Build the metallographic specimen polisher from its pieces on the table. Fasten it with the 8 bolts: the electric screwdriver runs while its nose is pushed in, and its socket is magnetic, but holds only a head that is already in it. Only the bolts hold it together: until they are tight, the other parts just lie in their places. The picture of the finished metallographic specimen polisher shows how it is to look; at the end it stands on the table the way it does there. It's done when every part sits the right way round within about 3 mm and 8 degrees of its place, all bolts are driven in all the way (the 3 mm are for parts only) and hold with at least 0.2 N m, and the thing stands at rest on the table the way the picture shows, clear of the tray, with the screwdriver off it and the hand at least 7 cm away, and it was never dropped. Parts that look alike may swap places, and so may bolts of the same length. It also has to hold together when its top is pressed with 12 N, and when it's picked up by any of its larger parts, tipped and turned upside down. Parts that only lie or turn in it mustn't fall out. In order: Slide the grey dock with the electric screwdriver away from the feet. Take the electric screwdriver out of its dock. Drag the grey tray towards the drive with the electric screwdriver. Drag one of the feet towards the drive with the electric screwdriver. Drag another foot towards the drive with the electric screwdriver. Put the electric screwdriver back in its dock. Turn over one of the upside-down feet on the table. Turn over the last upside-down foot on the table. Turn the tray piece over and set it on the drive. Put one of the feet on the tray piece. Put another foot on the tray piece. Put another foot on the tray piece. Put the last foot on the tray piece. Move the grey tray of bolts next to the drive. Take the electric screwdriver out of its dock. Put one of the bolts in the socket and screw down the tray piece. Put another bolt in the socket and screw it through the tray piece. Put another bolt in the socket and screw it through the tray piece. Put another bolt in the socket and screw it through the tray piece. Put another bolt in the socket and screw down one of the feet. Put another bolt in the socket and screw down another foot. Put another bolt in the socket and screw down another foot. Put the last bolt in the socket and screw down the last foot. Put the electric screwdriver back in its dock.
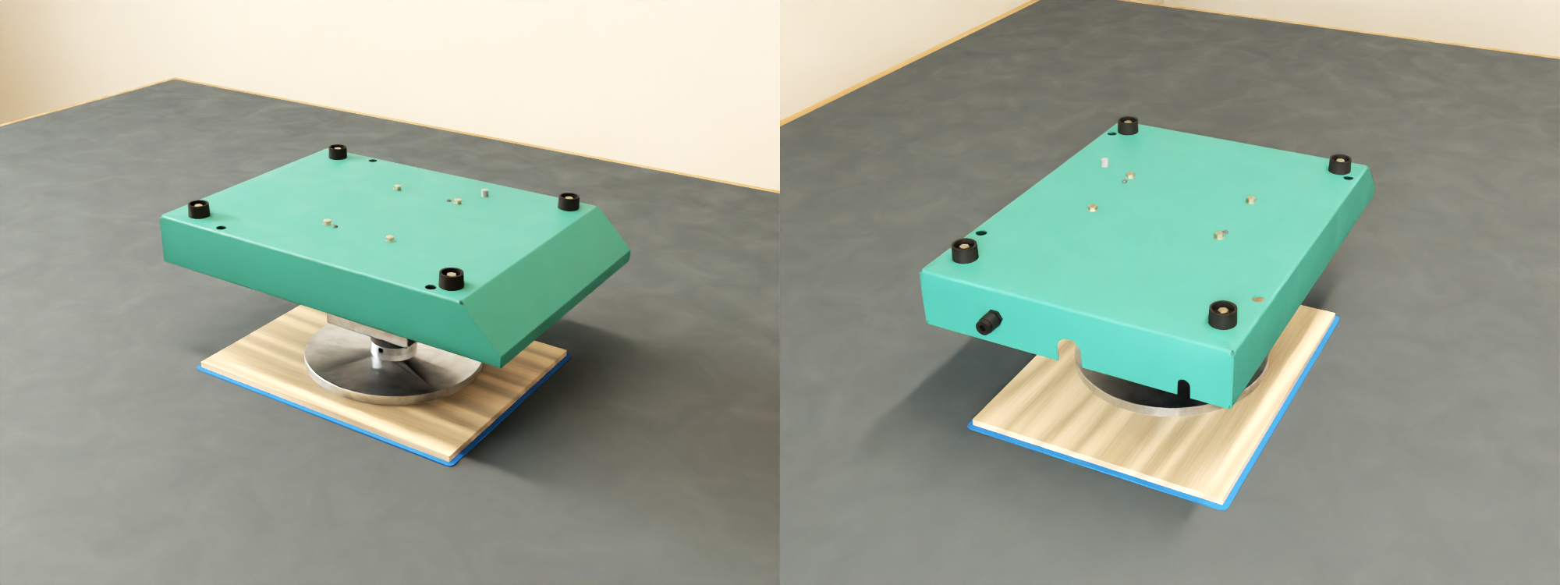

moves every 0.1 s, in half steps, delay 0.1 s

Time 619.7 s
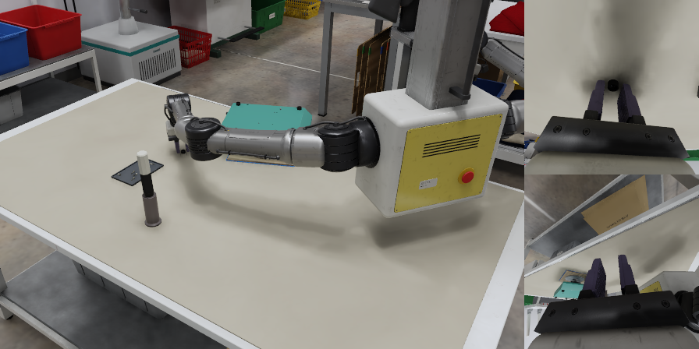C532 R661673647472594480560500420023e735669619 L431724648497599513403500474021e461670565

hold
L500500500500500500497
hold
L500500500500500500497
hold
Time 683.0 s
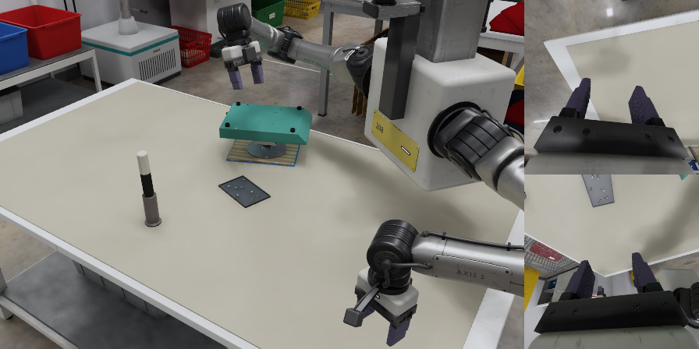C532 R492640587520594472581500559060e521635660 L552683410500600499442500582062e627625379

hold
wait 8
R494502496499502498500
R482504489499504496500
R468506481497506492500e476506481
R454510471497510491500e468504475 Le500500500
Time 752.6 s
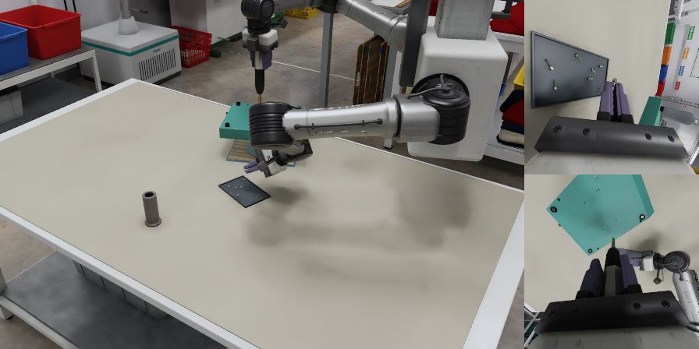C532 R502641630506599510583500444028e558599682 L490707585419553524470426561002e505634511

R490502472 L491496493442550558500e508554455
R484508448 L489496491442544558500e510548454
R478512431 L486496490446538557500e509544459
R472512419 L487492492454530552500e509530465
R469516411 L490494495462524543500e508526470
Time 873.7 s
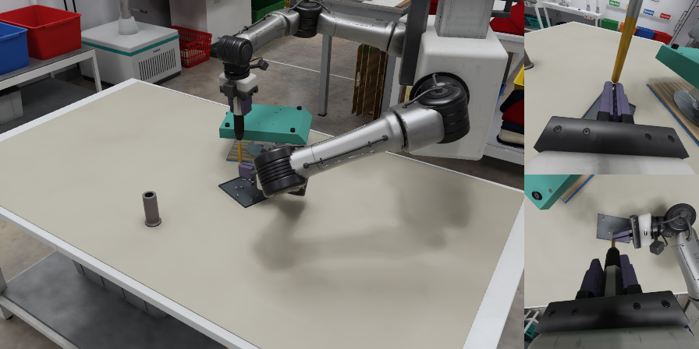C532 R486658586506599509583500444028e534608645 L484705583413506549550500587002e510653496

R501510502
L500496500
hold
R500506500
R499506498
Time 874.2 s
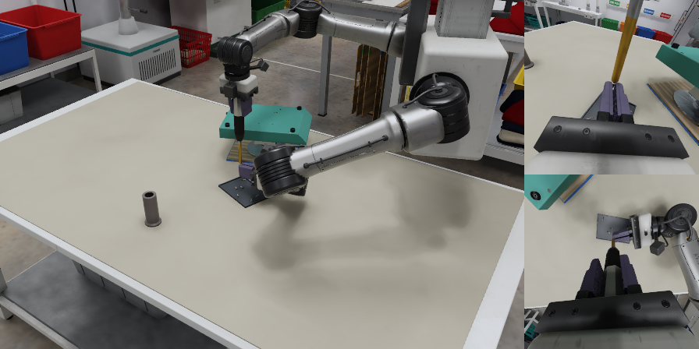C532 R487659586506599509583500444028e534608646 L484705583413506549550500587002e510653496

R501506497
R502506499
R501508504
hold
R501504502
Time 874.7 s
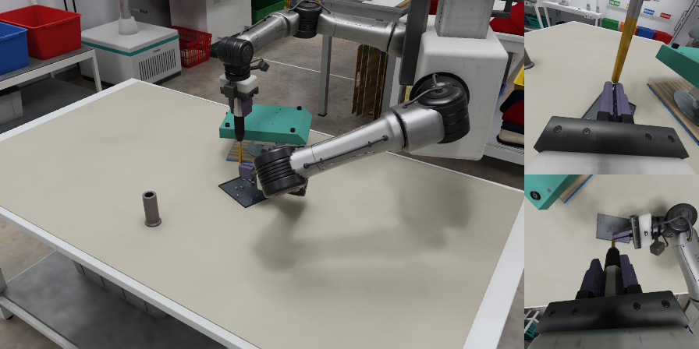C532 R487659586506599509583500444028e534608646 L484705582413506549550500587002e510653496

R502500499
R499500498
R497500499
hold
hold
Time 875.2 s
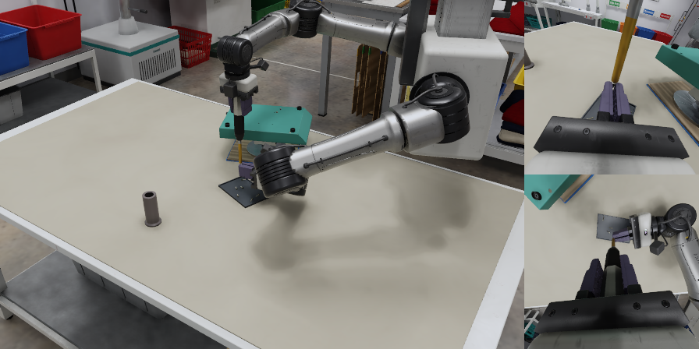C532 R486658585506599509583500444028e534608645 L484705583413506549550500587002e510653496

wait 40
R500498500
R500492500
R502486499
R502480499
R505474496
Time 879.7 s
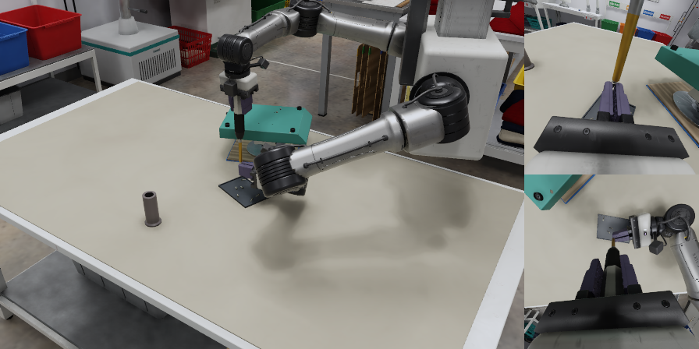C532 R487657585506599510583500444028e534608645 L484704583413505549550500587003e510653496

R507474495
R505482496
hold
hold
hold
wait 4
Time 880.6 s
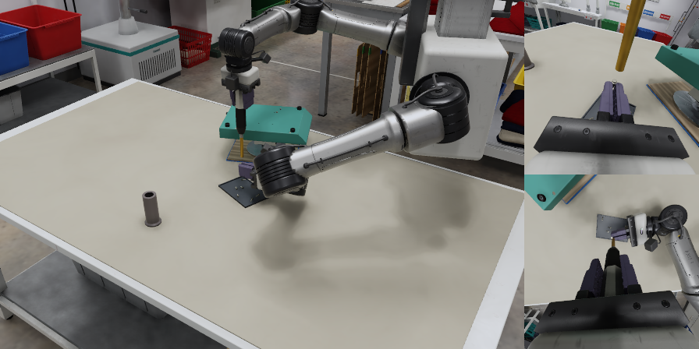C532 R488653585506599510583500444028e534605645 L484705582413505549550500587002e510653496

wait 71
R498500501
R496508501e502498499
R493516505
R491520505
R491518505
R494516502
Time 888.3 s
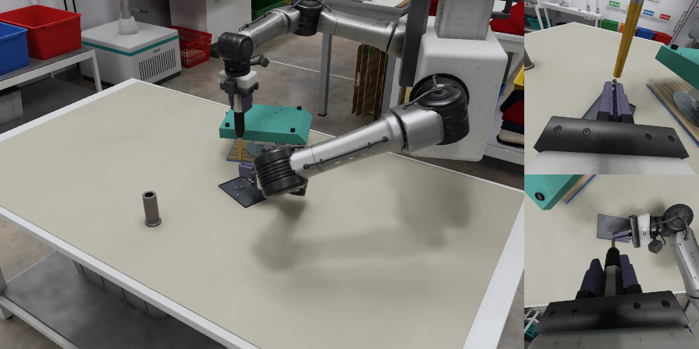C532 R487657585506599509583500444028e534606645 L484704582413505549550500587002e510654495

R498510501
R500506500
hold
R501506502
R501508502 L498494501
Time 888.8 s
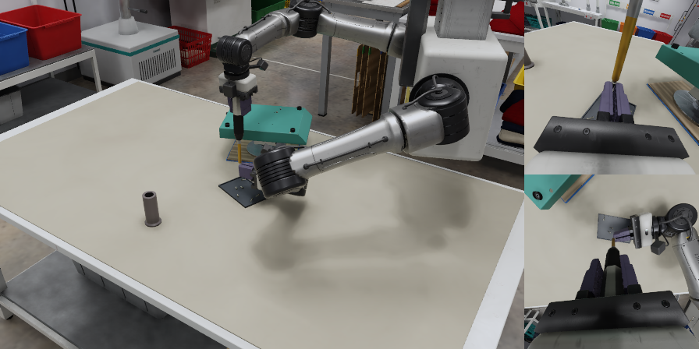C532 R486658586506599509583500444028e534608645 L484705582413506549550500587003e510654495

R501508502
R500508500
R500510500
R500512500
hold
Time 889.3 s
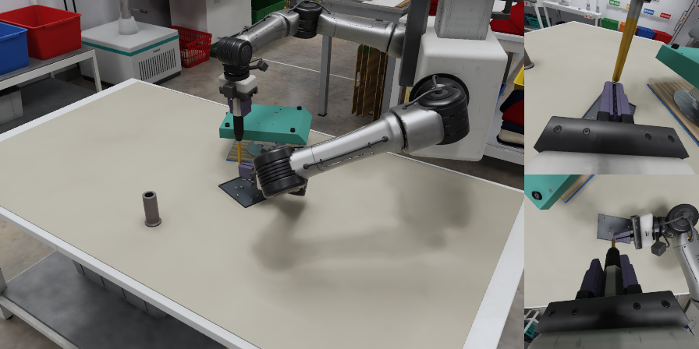C532 R486659586506599509583500444028e534608645 L484705582413506549550500587003e510653495

R500510500
L499496503
R501510497
L500494500
R504510501
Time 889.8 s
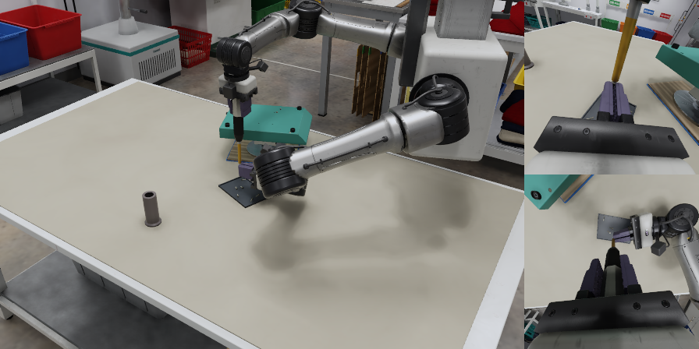C532 R486659586506599509583500444028e534609645 L484705583413506550550500587003e510654495

R503508503
R501506504
R500498500500500500500 L500500500500500500500
hold
hold
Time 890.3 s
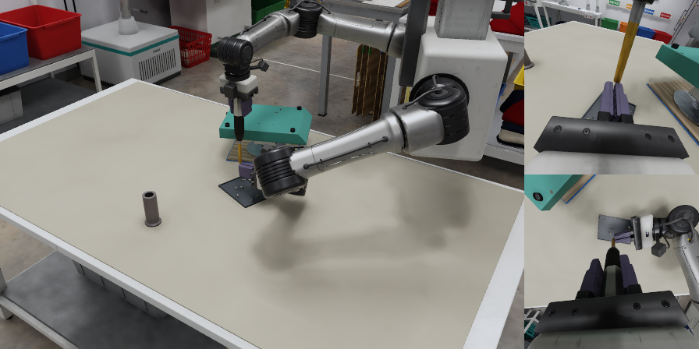C532 R486659586505599510583501444028e534608646 L484705582413506550550500587002e510653495

R499504498
hold
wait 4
L501498502501500502500
R497502499499500498500 L503498501
L503498501501500504500
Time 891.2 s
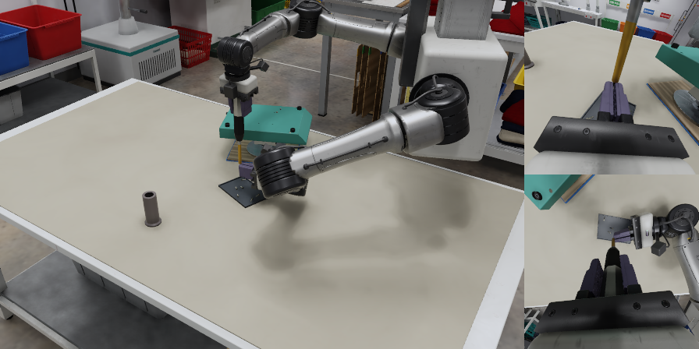C532 R486659586506599510583501444028e534608646 L485705582413506549550500587002e510654495

hold
hold
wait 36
R499500498
R499496498
R500488500
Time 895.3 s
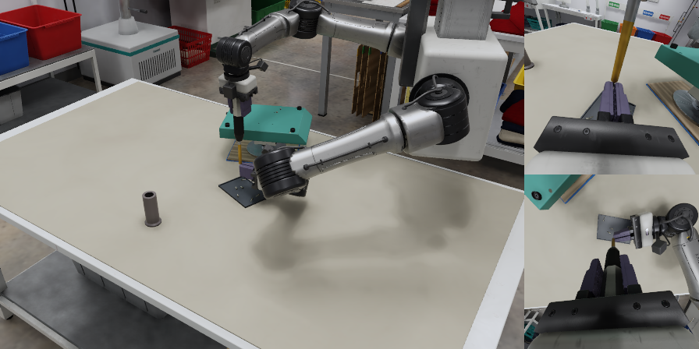C532 R486659586507599510583500444028e534609645 L485705583413505550550501587002e510654496

R502482499
R504478499
R507476495
R507478495497500499500
R504486499
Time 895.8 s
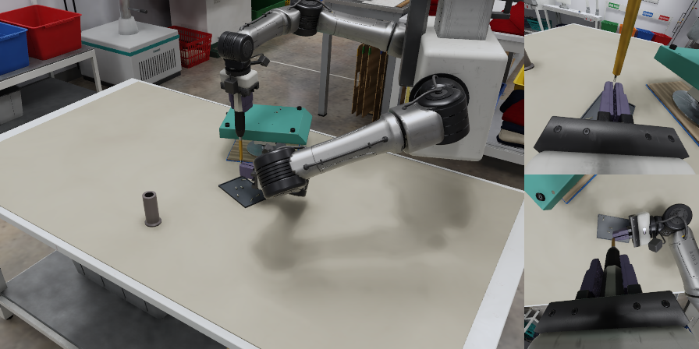C532 R487655585506599510583500444028e534607645 L485705583413504550550501587002e510654496

hold
R500498500
hold
hold
hold
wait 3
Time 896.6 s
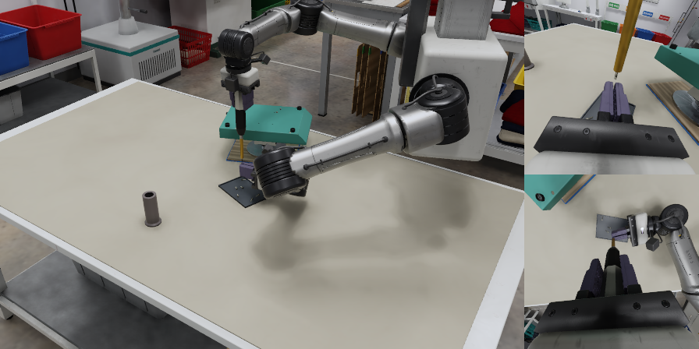C532 R488654585507599509583499444028e534606645 L485705583413504550550501587002e510654496

hold
hold
hold
hold
hold
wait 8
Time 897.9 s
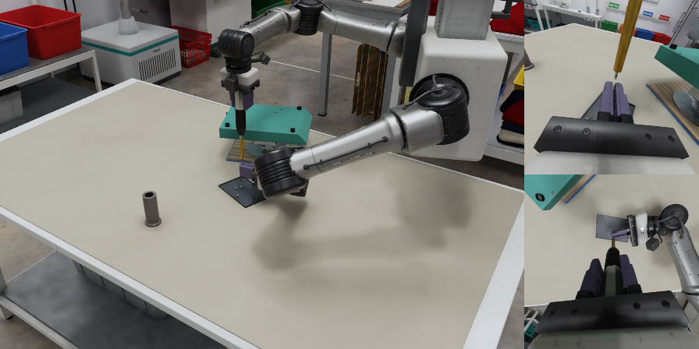C532 R488654585507599509583499444028e534606645 L485705583413504550550501587002e510654496

hold
hold
hold
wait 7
L500500500500500500510
hold
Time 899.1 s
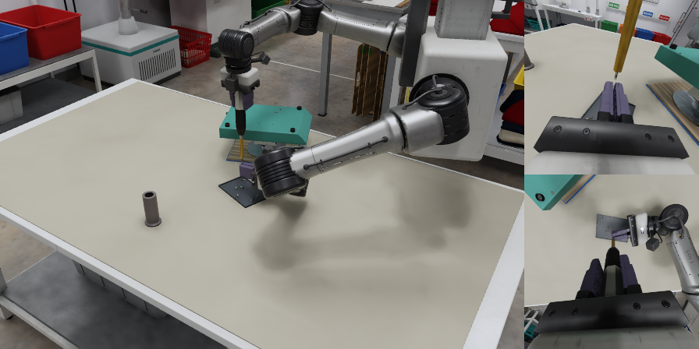C532 R488654585507599509583499444028e534606645 L485705583413504550550501587002e510654496

hold
hold
hold
hold
hold
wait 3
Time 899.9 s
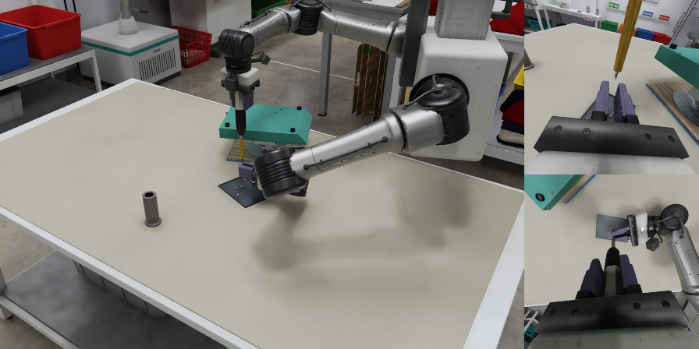C532 R488654585507599509583499444028e534606645 L485705583413504550550501587012e510654496

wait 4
R500496500
R499490498
R499486498
hold
R500494500
hold
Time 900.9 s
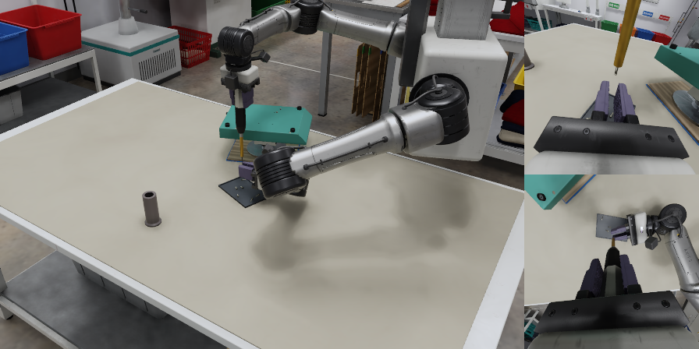C532 R488652585507599509583499444028e534605645 L485705583413504550550501587012e510654496

hold
hold
hold
hold
hold
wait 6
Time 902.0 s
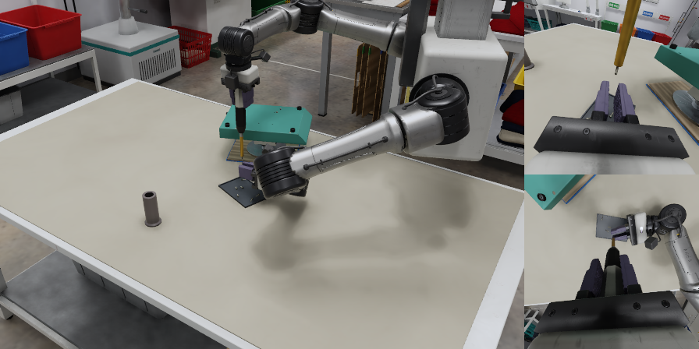C532 R488652585507599509583499444028e534605645 L485705583413504550550501587012e510654496

hold
hold
hold
hold
hold
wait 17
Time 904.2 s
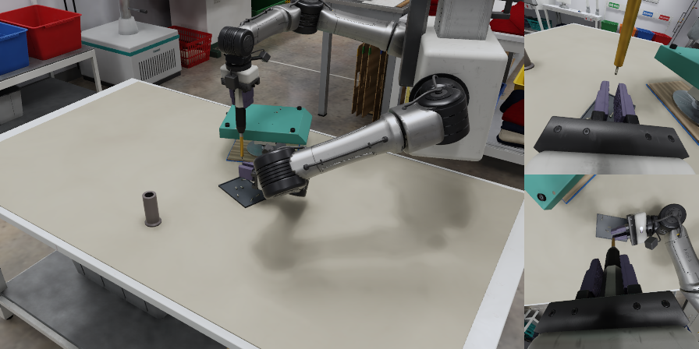C532 R488652585507599509583499444028e534605645 L485705583413504550550501587012e510654496

hold
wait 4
R500490506
R500478513
R504464528
R508454542
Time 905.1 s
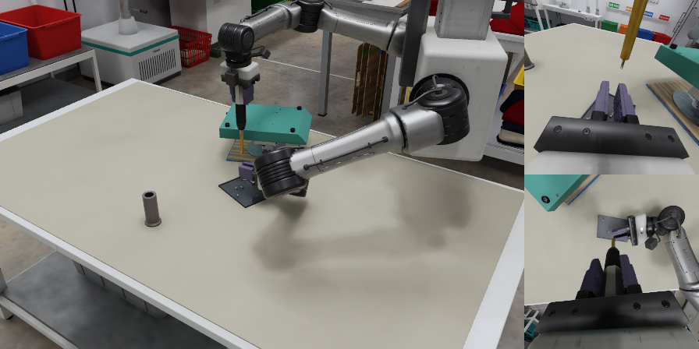C532 R488649587507599509583499444028e535604646 L485705583413504550550501587012e510654496

R511462562e525476548
R512478576
R513492586
R514496590
R515498592502500499500e540500567 L500502500502496493500
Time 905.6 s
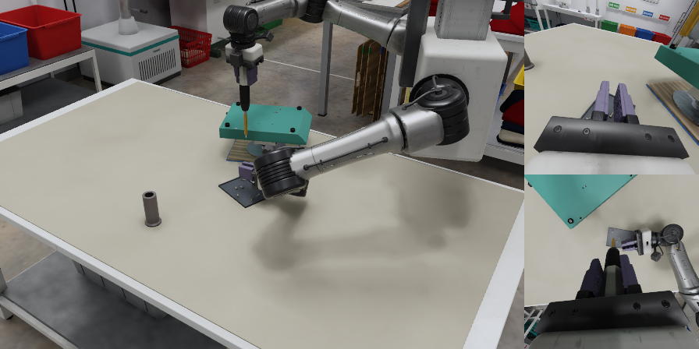C532 R491643605507599509583499444028e542601660 L485705583413504550550501587012e510654495

R517498591 L501504502506492485500
R518496589 L501506504512486473500
R518498587 L502508506518480460500
R515502580e540502549 L503510508524470447500
R511508568 L503510509530460439500
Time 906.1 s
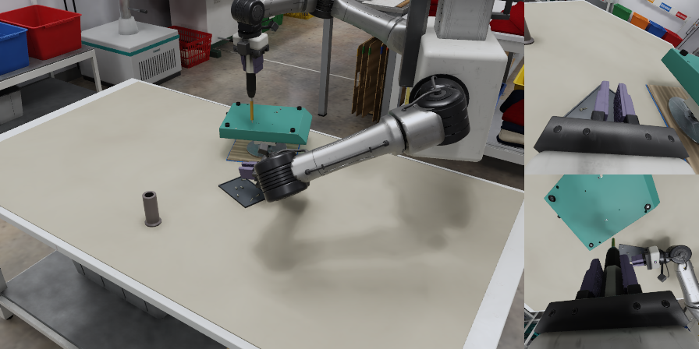C532 R496643629507599510583500444028e552602677 L485706583411521540536481591012e511656495

R510508552501500502500 L502510512535452435500
R509508537 L500510511536446434500e510526522
R505502520 L496508512535444437500
L494506513536440439500
R498498501 L493508511535436441500
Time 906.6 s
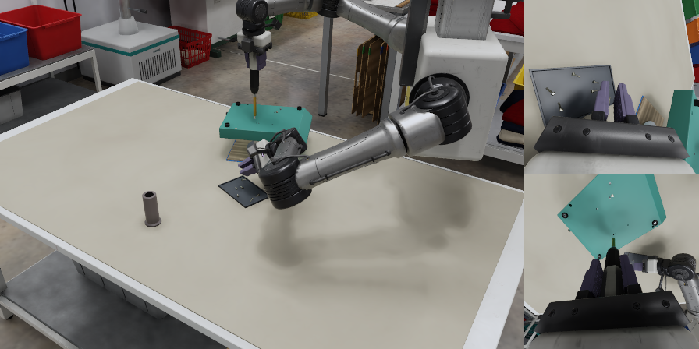C532 R498645639506599510583500444028e559604684 L486709587423563513472448581012e513663500

L491508511533434442500
L489508510532432445500
L486510509530430447500
L485512505527430448500
L484512503525430449500
